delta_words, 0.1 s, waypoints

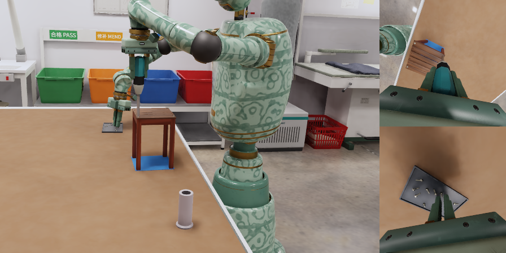R -322 563 1891, -10 98 -15, 83 0 -55, 7. L -163 236 1400, -1 100 1, -89 0 -46, 34. Base. Camera 588, 1 28 96, 100 -5 0

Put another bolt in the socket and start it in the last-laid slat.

R left 1 down 7 near 1 cw 1 open 1 L down 4 near 1 cw 1 close 34 B500500500
